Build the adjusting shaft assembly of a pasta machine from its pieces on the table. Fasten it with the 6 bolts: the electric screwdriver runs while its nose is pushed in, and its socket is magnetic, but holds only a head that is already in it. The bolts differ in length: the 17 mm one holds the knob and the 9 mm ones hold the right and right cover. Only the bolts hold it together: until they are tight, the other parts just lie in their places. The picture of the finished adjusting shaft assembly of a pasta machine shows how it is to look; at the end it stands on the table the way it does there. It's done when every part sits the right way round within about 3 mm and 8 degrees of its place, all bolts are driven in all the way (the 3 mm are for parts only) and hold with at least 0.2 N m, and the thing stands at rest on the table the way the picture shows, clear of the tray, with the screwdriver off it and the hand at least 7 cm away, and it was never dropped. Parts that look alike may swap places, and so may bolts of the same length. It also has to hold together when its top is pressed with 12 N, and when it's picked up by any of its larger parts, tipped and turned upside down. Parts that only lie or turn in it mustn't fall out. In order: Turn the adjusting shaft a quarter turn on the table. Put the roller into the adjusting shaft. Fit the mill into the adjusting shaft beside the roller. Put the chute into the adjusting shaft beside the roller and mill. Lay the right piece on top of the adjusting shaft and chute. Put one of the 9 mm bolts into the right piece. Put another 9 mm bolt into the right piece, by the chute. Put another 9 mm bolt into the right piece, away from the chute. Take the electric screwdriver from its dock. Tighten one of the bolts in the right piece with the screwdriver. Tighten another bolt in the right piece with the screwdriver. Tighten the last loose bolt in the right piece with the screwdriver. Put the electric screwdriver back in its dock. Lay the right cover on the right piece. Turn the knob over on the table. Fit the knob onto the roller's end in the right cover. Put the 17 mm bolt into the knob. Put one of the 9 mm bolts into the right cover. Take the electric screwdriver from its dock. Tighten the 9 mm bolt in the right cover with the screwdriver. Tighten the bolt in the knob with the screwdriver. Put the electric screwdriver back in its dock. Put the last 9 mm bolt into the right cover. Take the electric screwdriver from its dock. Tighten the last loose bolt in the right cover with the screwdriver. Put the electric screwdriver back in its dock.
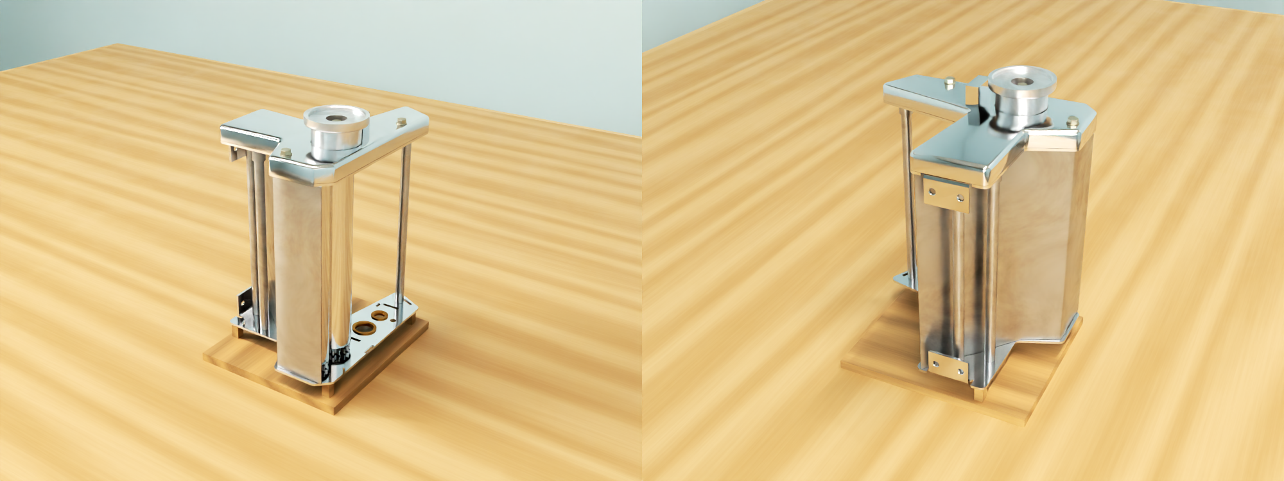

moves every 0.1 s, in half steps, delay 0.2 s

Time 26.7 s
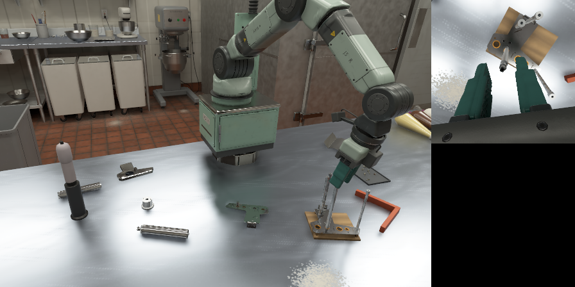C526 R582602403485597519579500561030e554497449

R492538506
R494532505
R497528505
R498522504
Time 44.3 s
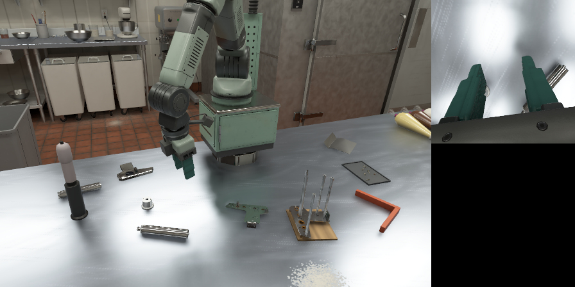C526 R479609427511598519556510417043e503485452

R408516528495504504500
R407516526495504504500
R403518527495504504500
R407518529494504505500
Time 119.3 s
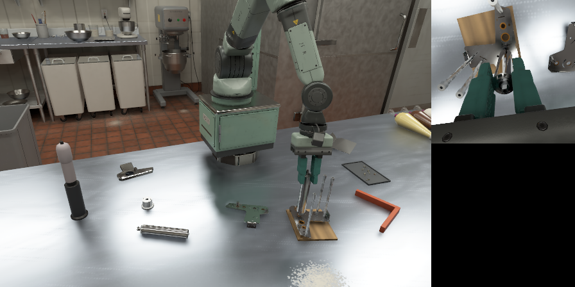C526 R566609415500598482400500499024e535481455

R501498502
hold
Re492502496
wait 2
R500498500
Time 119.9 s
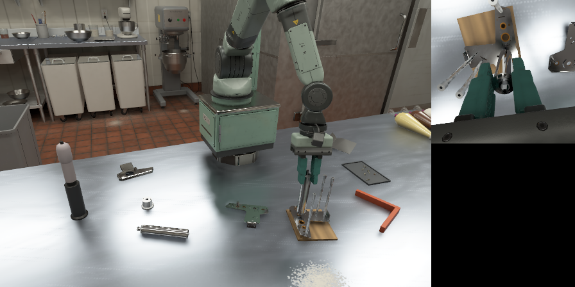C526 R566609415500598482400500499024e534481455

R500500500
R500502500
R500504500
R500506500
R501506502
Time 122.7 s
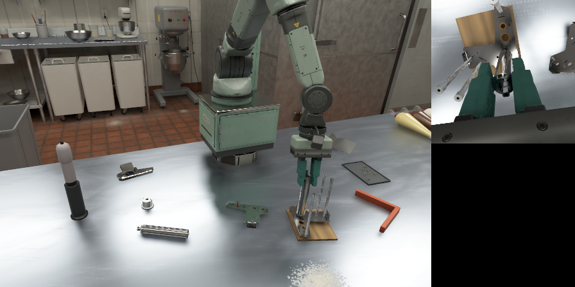C526 R566611415500598482400500499024e535482454

R499500498
hold
R502500499
hold
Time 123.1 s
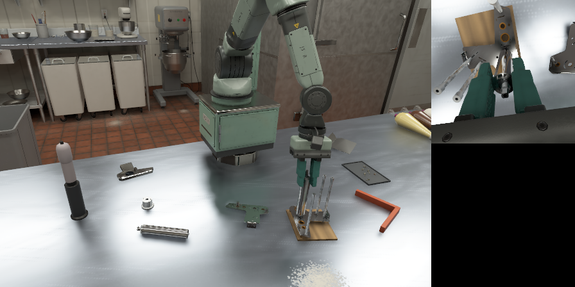C526 R566611415500598482400500499024e535483454

R503502497
hold
R502500499
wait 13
R501500502
hold
hold
R501502502500500500515
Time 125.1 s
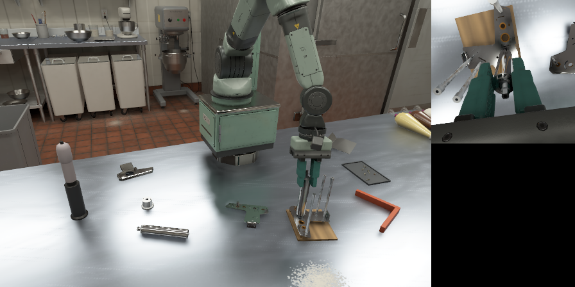C526 R566611415500598482400500499024e535483454

R501502502500500500512
hold
hold
hold
R500494500
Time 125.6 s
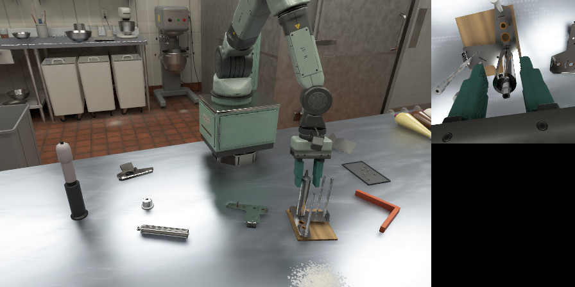C526 R566612416500598482400500499039e536483454

R500486500500500500507
R500472500
R499462498
R499456498
R499456498
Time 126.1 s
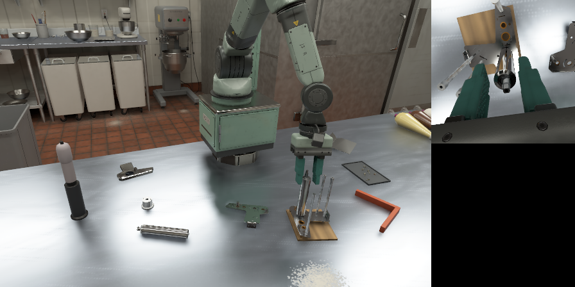C526 R566608416500598482400500499036e534481455

R500464500
R500476500
R502488499
hold
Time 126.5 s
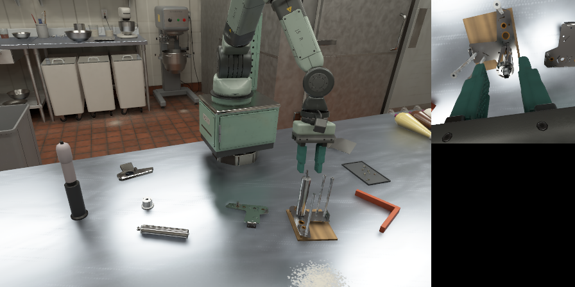C526 R566599415500598482400500499036e528477459

R500500500
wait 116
R500498500
R499498498500502500508
R492496496500506500500
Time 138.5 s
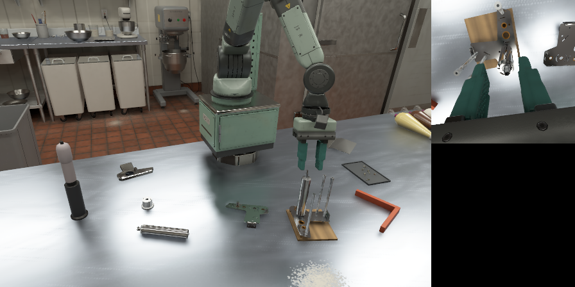C526 R566598415500598482400500499036e528476460

R483496496502510499500
R469496492503516497500
R459496485503524497500
R449500483503530497500
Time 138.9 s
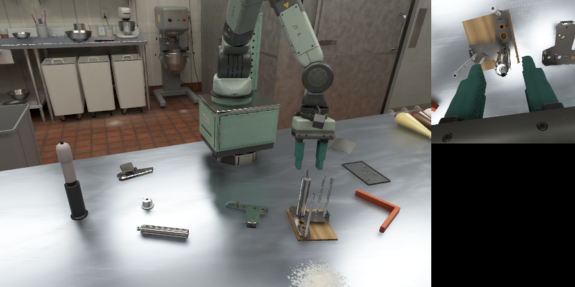C526 R564597415500598482400500503044e527476460

R442504481504534499500
R442508481506536498500
R440514482505536496500
R439520484505536496500
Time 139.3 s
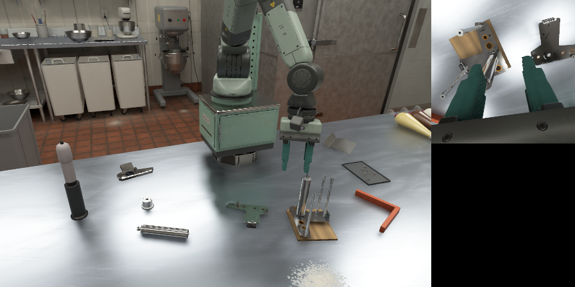C526 R554597411498599485403502524044e522476460

R440524485506534498500
R440526485506534498500
R437528485506536498500
R439528486505536496500
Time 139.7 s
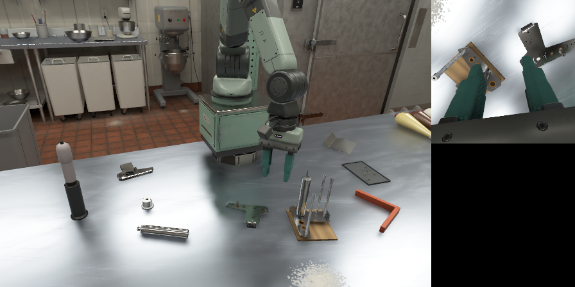C526 R541601408497599490413503549044e516478457

R440528485505536496500
R441526487503534497500
R440528488503536497500
R440528488503536497500
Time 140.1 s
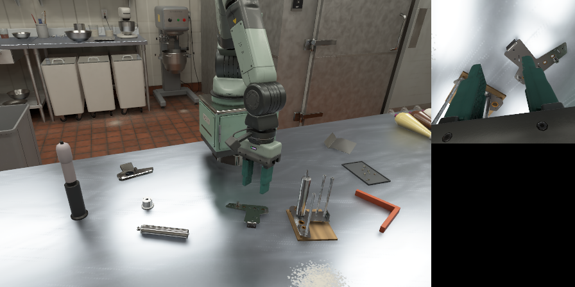C526 R528607405498600495429502571044e509483452

R440530488504536499500
R444530490502534499500
R441532492502536499500
R440532494502536499500
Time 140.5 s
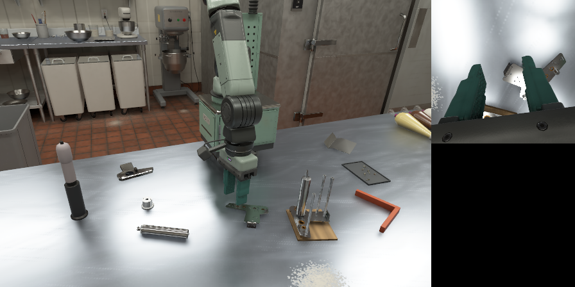C526 R515613402498600498451501587044e503488449

R440528494502534499500
R441530492502536499500
R443530491502536499500
R445530494500534500500
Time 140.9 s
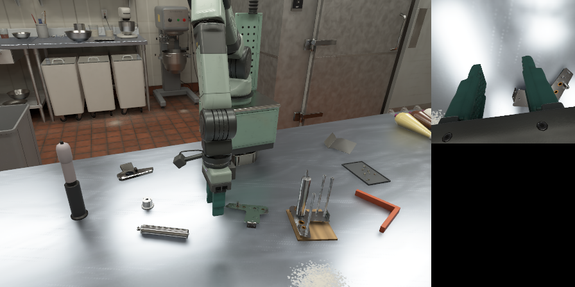C526 R502620400499600500476500597044e497493446

R445526497500532500500
R453522498500528500500
R465516499500522500500
R479510500500514500500
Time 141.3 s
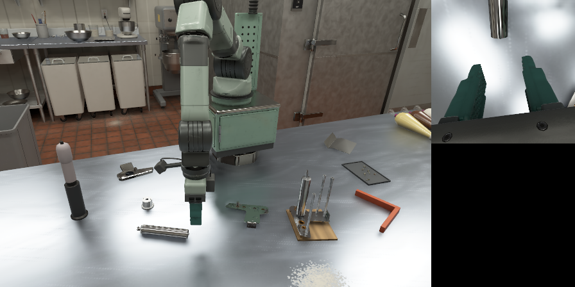C526 R490626399500600501502499600044e491499444

R488506502
R496502501500502500500
hold
hold
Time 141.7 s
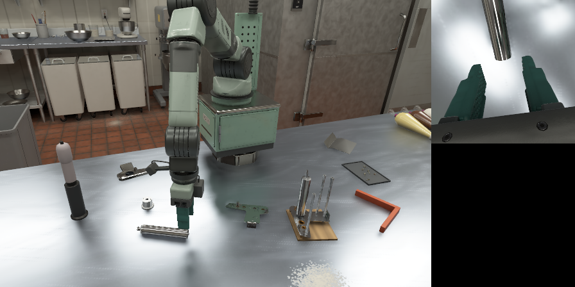C526 R484629399500600501513499599044e488502443

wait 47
R500502500
R500508500
R500518500
R500530500
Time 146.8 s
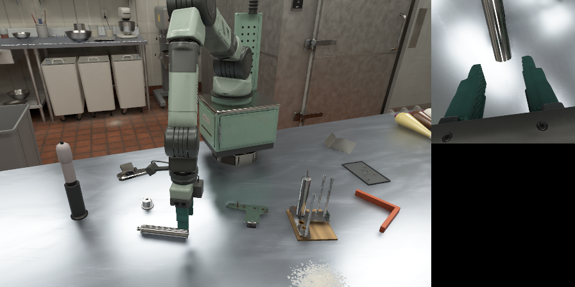C526 R484629399500600501513499599044e488502443

R500540500
R497542500
R498540501
R498532501
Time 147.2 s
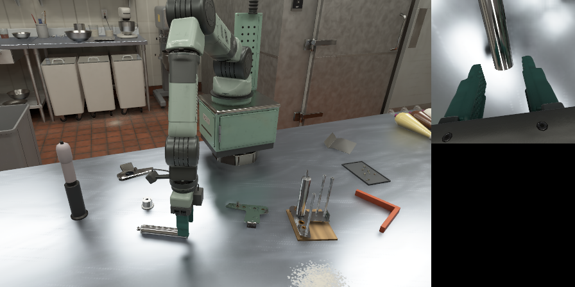C526 R484636399500600501513499599044e488506441

R499522498
R500514500
R500506500
hold
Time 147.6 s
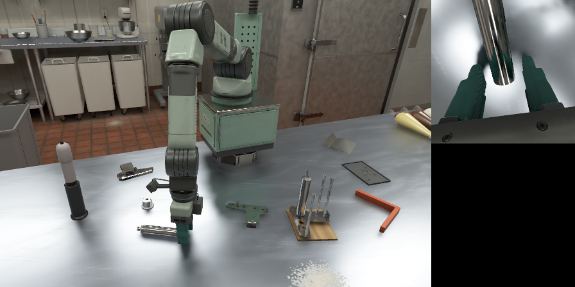C526 R484643399500600501513499599044e487512438

R498500501500502500497
hold
R500500500500500500497
R502500499500500500497
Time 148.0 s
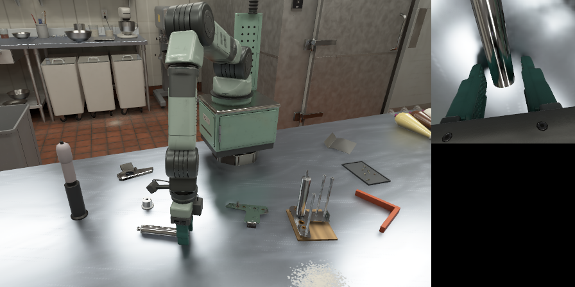C526 R484643399500600501514499599041e487512438

R500500500500500500497
R500500500500500500497
R500500500500500500497
R500500500500500500497
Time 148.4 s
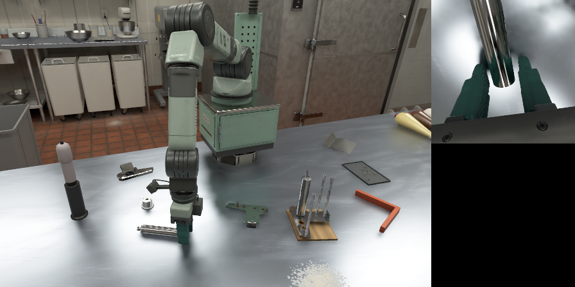C526 R484643399500600501514499599035e487512438

R500500500500500500497
R500500500500500500497
R500500500500500500497
R500500500500500500497
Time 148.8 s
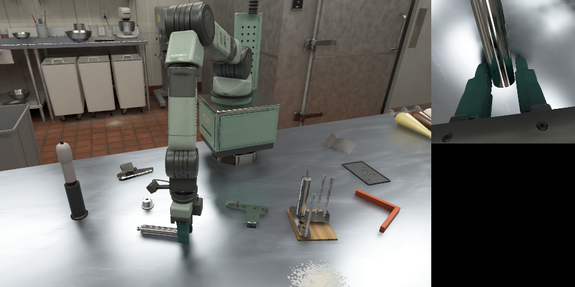C526 R484643399500600501514499599029e487512438

R500500500500500500497
R500500500500500500497
R500500500500500500497
hold
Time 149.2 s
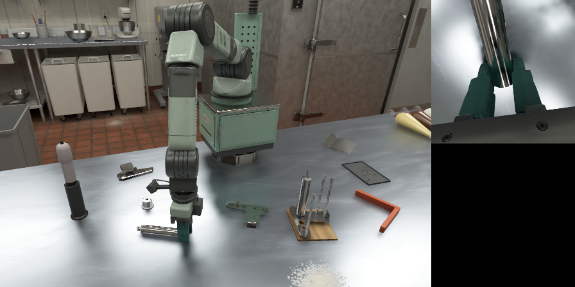C526 R484643399500600501514499599024e487512438

R500500500500500500497
hold
R500500500500500500497
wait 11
R498496501
R498490501
R496482501
R493474501
R489462499
R484456500500500500500
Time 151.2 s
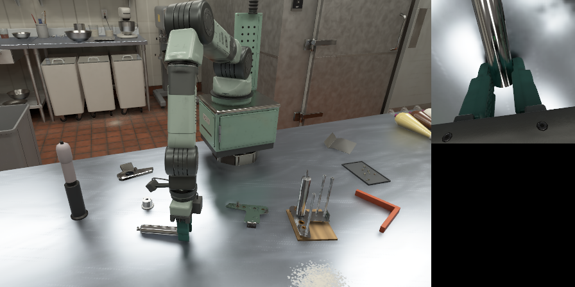C526 R483641399500600501514499599024e487511439

R480454501500500500497
R474454504
R471454503
R467454504
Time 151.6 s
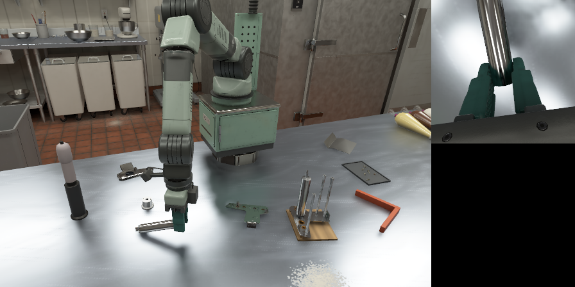C526 R480633399501600501514499599024e485505443

R464456504
R460458505
R457464508
R457470508
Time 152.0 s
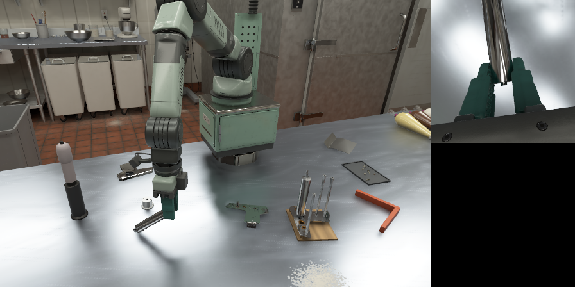C526 R474623400501600501514499599024e481499448

R454474508
R454476508
R455482506
R458486507
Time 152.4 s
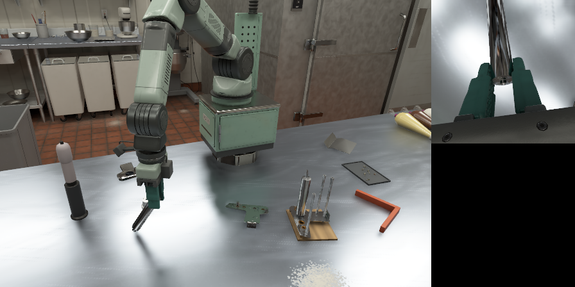C526 R464616402501600501514499599024e476496454

R464490507
R471494506
R479496502
R486496499
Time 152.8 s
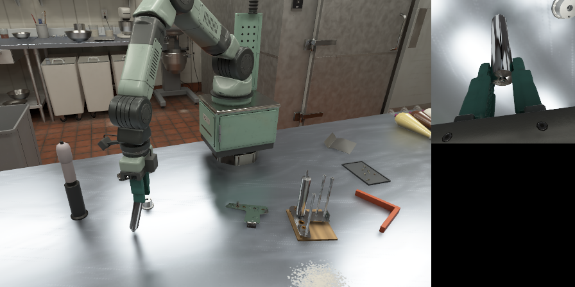C526 R455614403501600501514499599024e472496457

R494496500
hold
R500496500
hold
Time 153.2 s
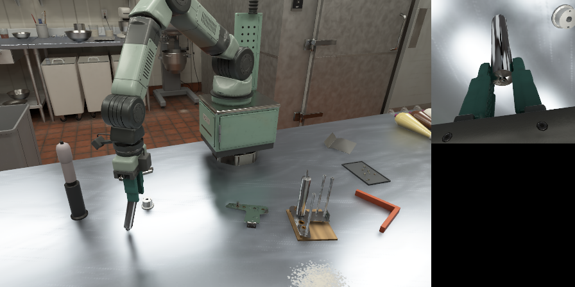C526 R452613404501600501514499599024e471496458

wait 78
R500496500498500501490
hold
R506492500500502500500
R514486501500506500500
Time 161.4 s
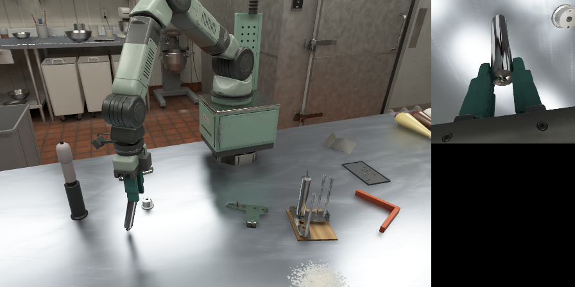C526 R452613404501600500514500599024e471496458

R530482501498512501500
R548480504498520501500
R567480508498528501500
R578482512498532501500
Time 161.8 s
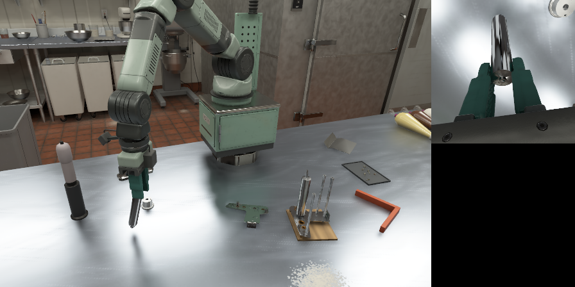C526 R457611404500600499520501598024e473494458

R587484513497534500500
R588486514497536500500
R585488514497536500500
R588488517496536498500
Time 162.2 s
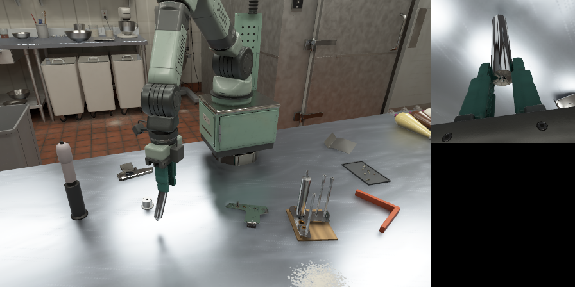C526 R474607406500600497543503590024e485486458

R585488517494536500500
R586486518494536500500
R589486522496536498500
R585488523495534497500
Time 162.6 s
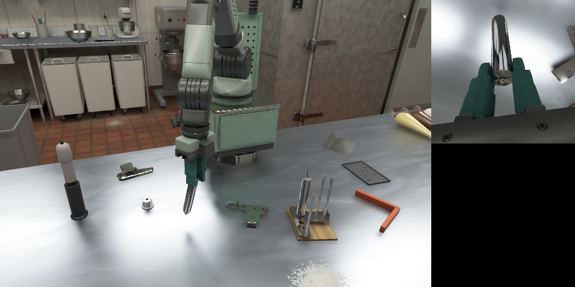C526 R493605410499600493567506574024e499480458

R588488523493534495500
R585488523493534495500
R583488524493536495500
R583492527493536495500
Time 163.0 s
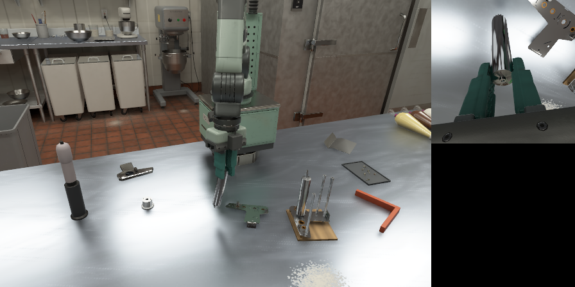C526 R512603415500599489584507554024e513474462

R580496529492534494500
R581498534491534492500
R574498537492532494500
R567500545492530494500
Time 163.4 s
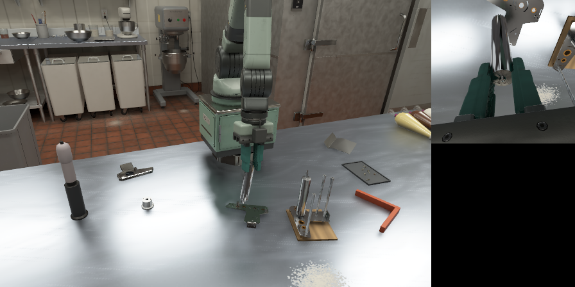C526 R530602421500598482595505529024e527471466

R557500546492526494500
R541498542492520494500
R525496529496512495500
R514496517497508497500
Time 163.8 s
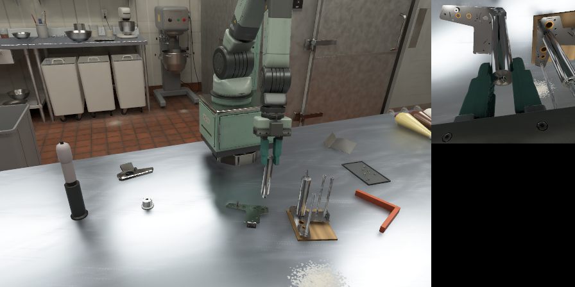C526 R543603430500597476600502508024e539470473

R505498506
hold
hold
hold
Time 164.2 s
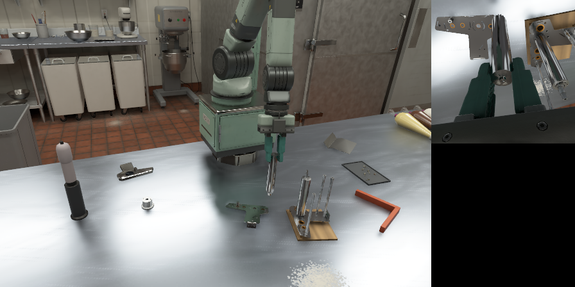C526 R546602433501596474600500503024e541469476

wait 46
R504496499
R513496494
R524496488
R538498480
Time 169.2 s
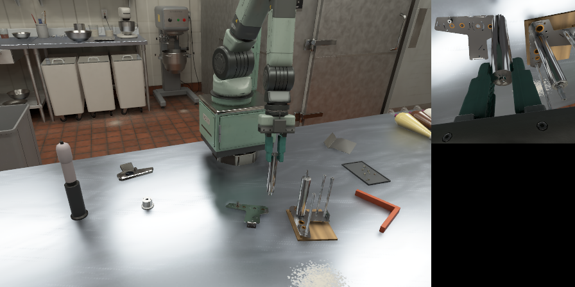C526 R546602433501597474600500503024e542469476

R550498476
R562500474
R563502473
R549506474497502500500
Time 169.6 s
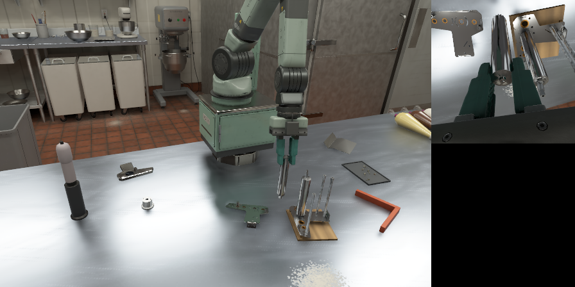C526 R555602428500597474600500503024e548471477

R533510477
R517512483500500500500
R505510488
R501506492
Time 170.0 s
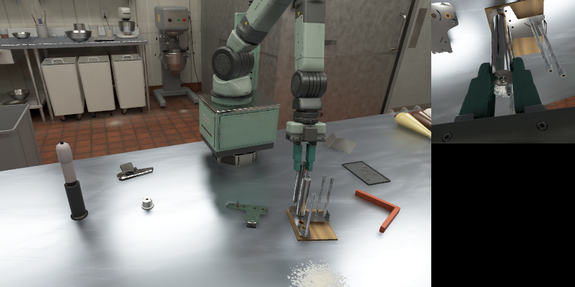C526 R565605423500596473600501503024e558475476

hold
hold
hold
hold
